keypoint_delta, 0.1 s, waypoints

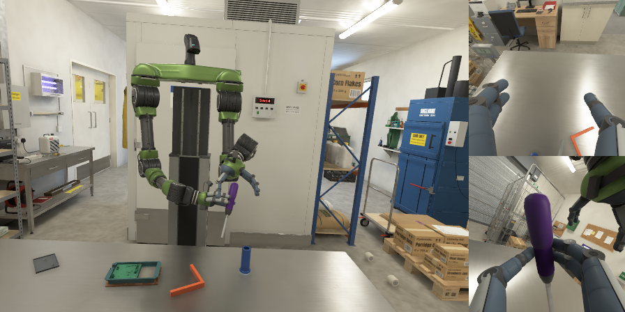R -1 352 980, 85 -17 -50, -50 -56 -66, 23, tips 0 -25 145, 12 14 145, -12 14 145. L 28 270 839, 18 60 -78, -98 14 -12, 118, tips 0 68 145, 12 -67 146, -12 -67 147. Base. Camera 1433, 1 17 99, 100 -6 0

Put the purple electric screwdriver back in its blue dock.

R554479517496508496511546505t500527489i500477489m500475487 L500500500502498502494501499t500500500i500502500m500502500 B500500500
